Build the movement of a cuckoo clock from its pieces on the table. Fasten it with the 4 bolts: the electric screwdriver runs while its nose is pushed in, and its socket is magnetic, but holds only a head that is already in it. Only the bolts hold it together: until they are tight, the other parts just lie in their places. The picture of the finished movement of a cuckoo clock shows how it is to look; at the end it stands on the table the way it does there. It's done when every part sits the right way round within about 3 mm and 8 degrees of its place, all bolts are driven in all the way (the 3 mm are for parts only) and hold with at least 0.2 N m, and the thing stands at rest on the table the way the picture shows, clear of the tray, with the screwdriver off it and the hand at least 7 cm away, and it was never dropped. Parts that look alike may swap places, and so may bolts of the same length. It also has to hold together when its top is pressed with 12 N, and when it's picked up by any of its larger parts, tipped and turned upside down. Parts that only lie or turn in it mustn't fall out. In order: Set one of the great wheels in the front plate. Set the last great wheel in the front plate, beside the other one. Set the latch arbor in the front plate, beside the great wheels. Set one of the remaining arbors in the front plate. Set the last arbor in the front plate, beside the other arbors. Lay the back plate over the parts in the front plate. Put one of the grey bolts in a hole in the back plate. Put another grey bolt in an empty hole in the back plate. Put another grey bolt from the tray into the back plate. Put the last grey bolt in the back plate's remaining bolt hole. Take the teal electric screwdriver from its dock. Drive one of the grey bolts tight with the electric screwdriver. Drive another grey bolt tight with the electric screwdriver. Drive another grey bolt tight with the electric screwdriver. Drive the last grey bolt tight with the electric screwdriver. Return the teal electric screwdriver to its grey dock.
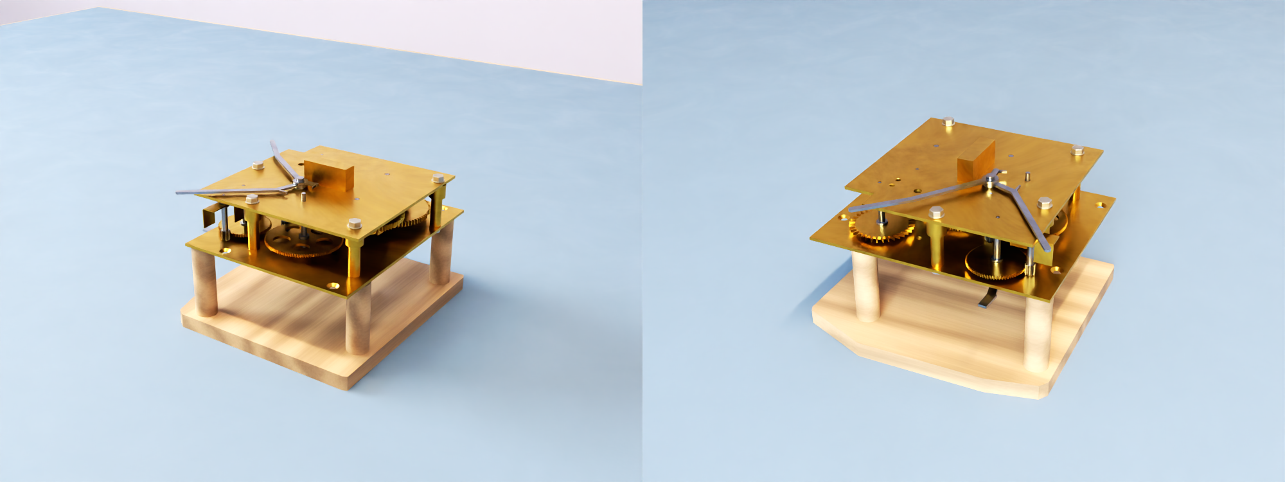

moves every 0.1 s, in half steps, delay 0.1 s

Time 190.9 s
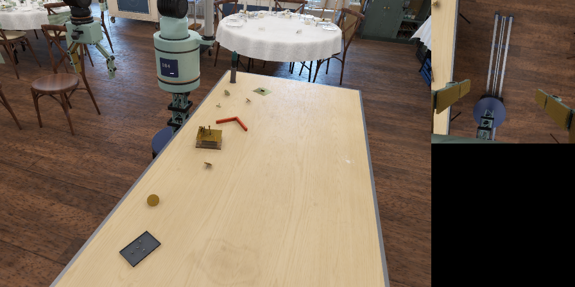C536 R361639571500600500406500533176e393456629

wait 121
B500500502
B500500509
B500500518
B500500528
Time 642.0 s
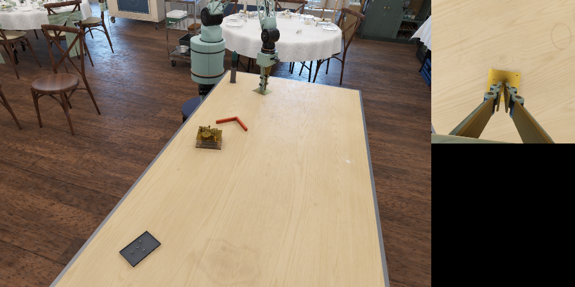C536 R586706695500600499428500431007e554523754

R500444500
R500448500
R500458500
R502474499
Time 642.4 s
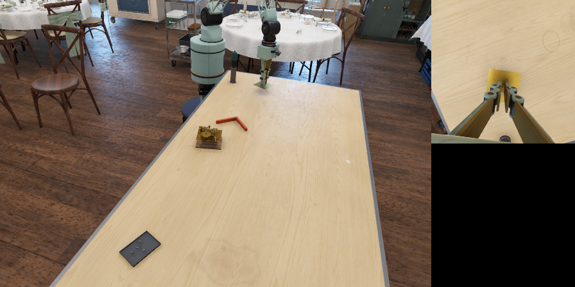C536 R586695695500600499428499431007e551517759

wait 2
R500500500
hold
B500499500
B498494500
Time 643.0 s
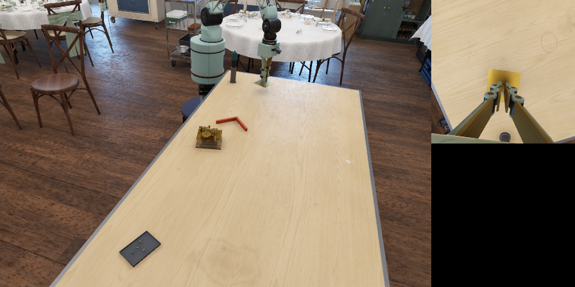C536 R586694695500600499428500431007e551516760

B494486500
B489476500
B484467500
B481459500
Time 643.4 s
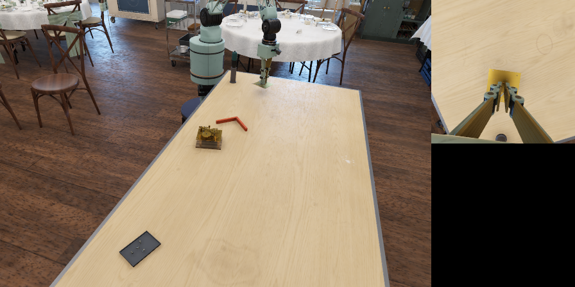C536 R583694687500600499428499431007e548516750

B479452500
R502500499 B476446500
B473442500
B472440500
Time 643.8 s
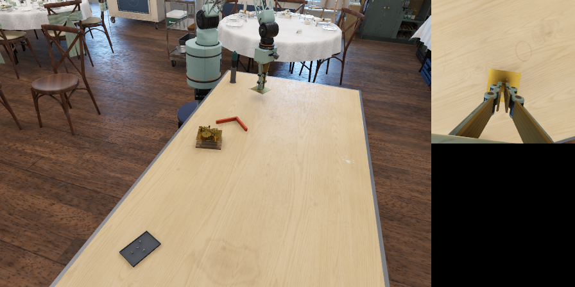C536 R575694665500600499428499431007e540516726

B472439500
B473440500
B474442500
B475446500
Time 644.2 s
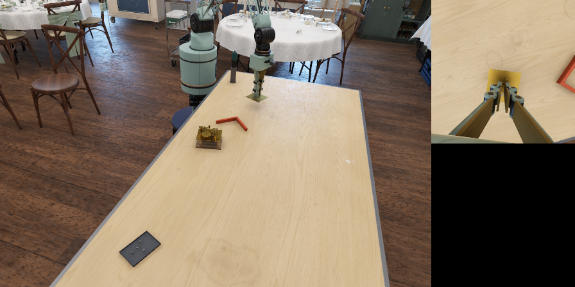C536 R566694637500600500428500431007e530516699

B477450500
B480457500
B483464500
B488473500
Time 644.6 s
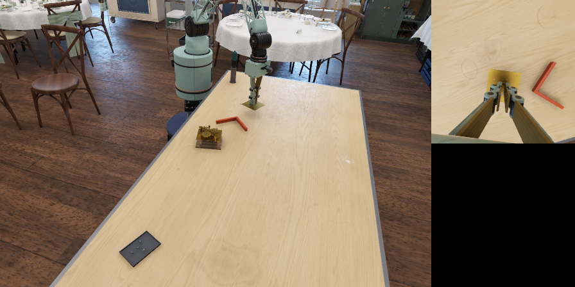C536 R558694615500600500428500431007e523516679

B492482500
B496492500
hold
hold
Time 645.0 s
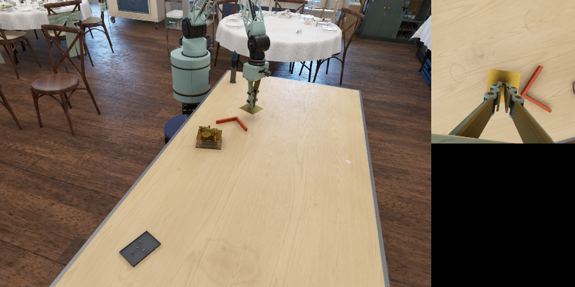C536 R555694609500600500428500431007e521516674

hold
hold
hold
hold
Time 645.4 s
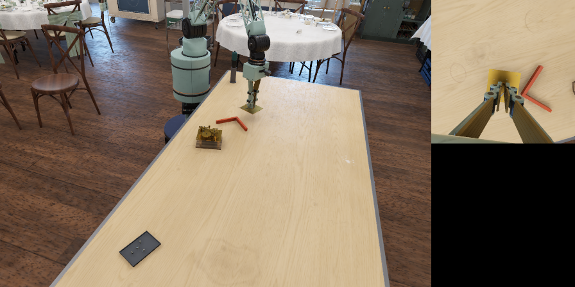C536 R556694609500600499428500431007e521516674

hold
hold
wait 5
R495488494500502500500
R487468482500504500500
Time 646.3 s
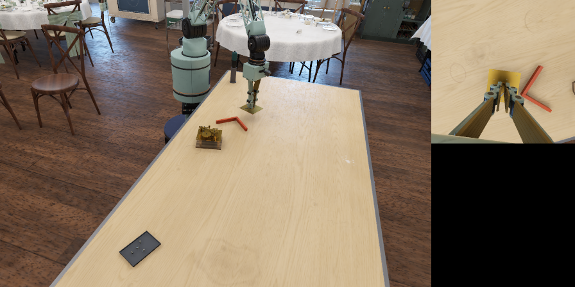C536 R555694609500600499428500431007e521516674

R479452468500506500500
R470446455500510500500
R463450443501514502500
R457456437501516502500
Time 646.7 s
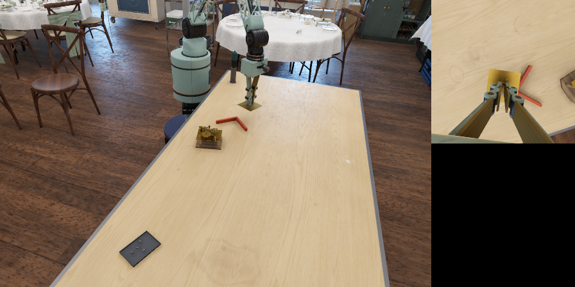C536 R550683601500600499424500436007e514513674

R454468432500518500500
R451478429498520501500
R451490429498522501500
R451496429498522501500
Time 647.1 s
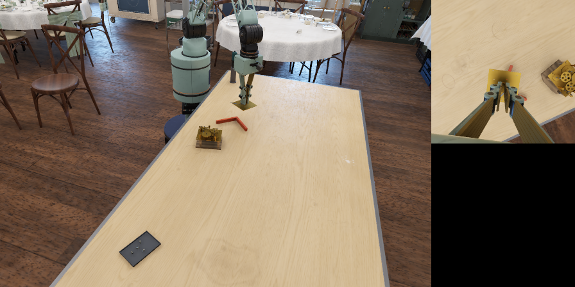C536 R540677586500600501415501447007e507516668

R450498427496522501500
R450500427496522501500
R450502427496522501500
R448502426498524501500
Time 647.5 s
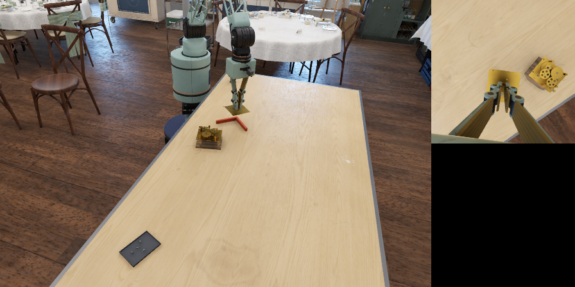C536 R529677570500600501407500463007e501522659

R450500425498524501500
R451500426496522501500
R450498427496522501500
R450500427496522501500
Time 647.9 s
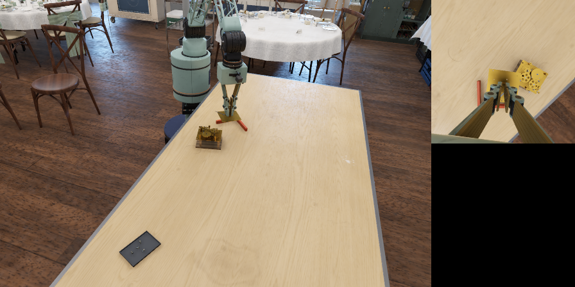C536 R518676554500600501402500480007e495531650

R448502426497522500500
R451504429498520501500
R451506426497520503500
R453512428496518501500
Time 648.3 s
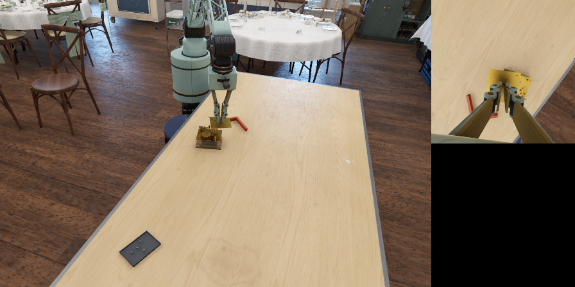C536 R506677539500600502400500496007e489542640

R450516427496516501500
R452522430496514501500
R461528441496512501500
R471530456496508501500
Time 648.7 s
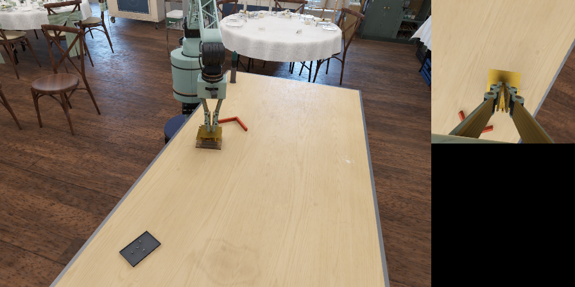C536 R496681524499600502400499508007e483556631

R483522473
R494510490
R499500498497500500500
hold
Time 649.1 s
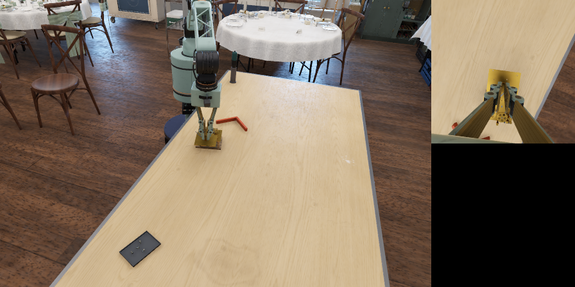C536 R493685519499600500401499511007e482560629

hold
R501500502
hold
hold
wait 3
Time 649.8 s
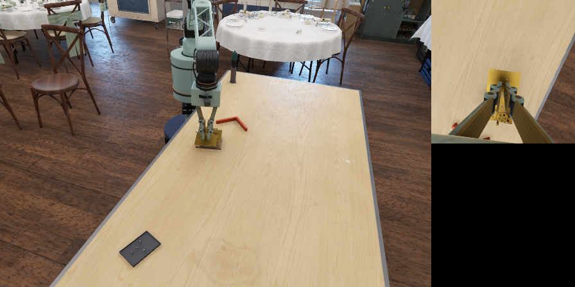C536 R493685519499600500401499511007e482559629

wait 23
R501500510
R503500531
R506500555
R510500575
